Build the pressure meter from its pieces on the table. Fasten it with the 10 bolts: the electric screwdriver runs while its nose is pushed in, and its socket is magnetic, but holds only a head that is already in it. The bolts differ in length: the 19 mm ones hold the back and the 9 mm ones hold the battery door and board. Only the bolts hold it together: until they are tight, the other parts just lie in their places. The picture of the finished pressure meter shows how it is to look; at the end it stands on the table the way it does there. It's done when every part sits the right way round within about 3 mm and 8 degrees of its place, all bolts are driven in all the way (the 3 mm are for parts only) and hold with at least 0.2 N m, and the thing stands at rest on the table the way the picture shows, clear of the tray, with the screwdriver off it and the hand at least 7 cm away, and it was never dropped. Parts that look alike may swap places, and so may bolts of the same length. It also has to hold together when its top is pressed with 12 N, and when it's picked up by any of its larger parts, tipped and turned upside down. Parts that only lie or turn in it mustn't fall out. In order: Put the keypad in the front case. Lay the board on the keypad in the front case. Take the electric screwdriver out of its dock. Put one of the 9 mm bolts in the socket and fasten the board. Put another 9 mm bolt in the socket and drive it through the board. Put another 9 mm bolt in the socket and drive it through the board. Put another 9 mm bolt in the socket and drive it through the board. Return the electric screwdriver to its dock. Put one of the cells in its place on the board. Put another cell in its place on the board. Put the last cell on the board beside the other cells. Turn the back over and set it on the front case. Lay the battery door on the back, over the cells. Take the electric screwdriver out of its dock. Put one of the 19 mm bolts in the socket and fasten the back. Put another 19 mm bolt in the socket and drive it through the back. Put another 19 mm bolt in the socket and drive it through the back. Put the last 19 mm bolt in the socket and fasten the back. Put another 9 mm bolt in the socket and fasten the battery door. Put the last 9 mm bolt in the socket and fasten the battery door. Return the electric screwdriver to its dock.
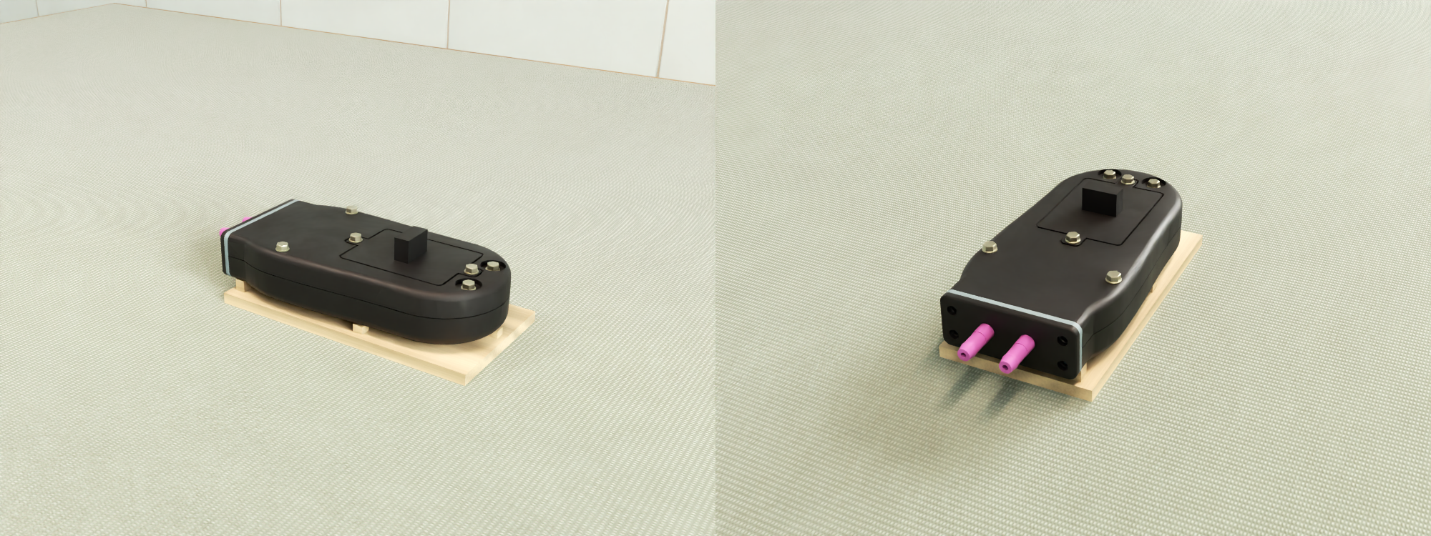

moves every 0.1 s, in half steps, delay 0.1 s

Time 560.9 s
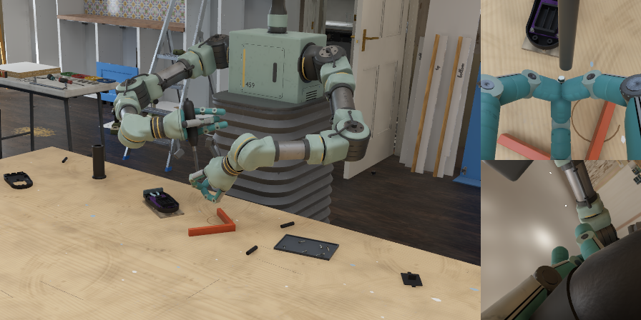C517 R486602674598482498505518598029t500527635i516515657m484508656e417601744 L475650663447563556541461583000t500509631i507496631m493496631e574608651

Rt505508493i498495499 Lt500499501
Rt505508493i500496499
Rt505509493i499495499
Rt505509493i501496499m501496499 Lt500499500
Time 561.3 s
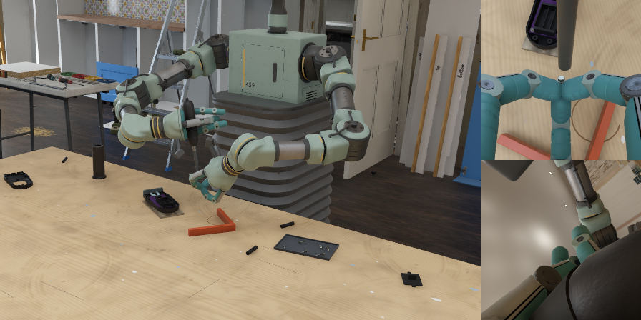C517 R486602674598482498505518598026t500526636i513513656m484508656e417601744 L475650663447563556541461583000t500508632i507496631m493496631e574608651

Rt505509492i500495499
Rt505510491i501496499
Rt505510491i500495499m501496499
Rt505509492i502497499
Rt505510492i502497499
Rt505509492i503497499m500496499
Rt505509492i503497498
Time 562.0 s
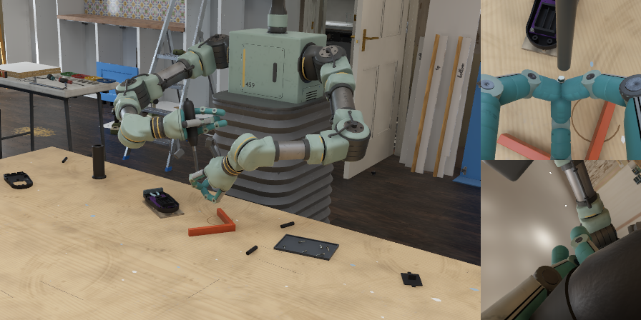C517 R486602674598482498505518598023t500525636i512513656m486507655e417601744 L475650663447563556541461583000t500508632i507496631m493496631e574608651

Rt505510491i505498499m499496500
Rt505509492i507499499
Rt505508493i506499499
Rt505508493i509501500
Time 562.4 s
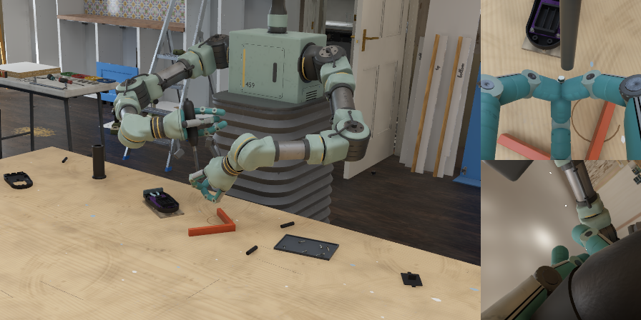C517 R486602674598482498505518598027t500527634i517513654m485508655e417601744 L475650663447563556541461583000t500508632i507496631m493496631e574608651

Rt505508493i501498500
Rt505508493i499497500
Rt505508493i496497500
Rt505508493m500497500
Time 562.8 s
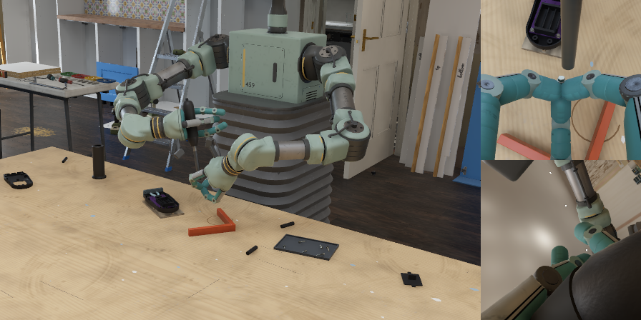C517 R486602674598482498505518598027t500527635i517513654m485507655e417601744 L475650663447563556541461583000t500508632i507496631m493496631e574608651

Rt505508493i497498500
Rt505508493
R502498502498502502500t505508493i498497500
R506502497t505508493i498497500
R509504492498504502500t505508493i498497500m501497499
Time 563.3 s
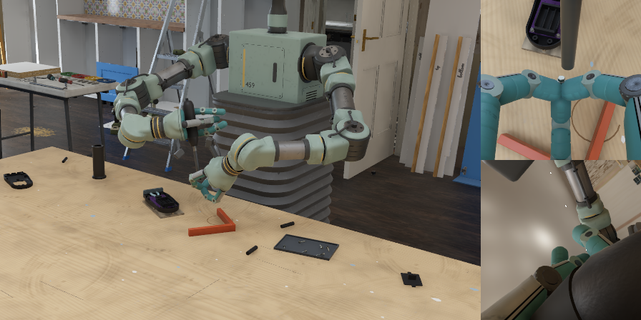C517 R486603674598482498506518598027t500527635i515513655m483508656e417601744 L475650663447563556541461583000t500508632i507496631m493496631e574608651

R510506490498504502500t505508493i497497500
R509504492499504504500t505508493m502496499
R506502497t505508493i499497500
R502502502t505508493i497496499 L501496504
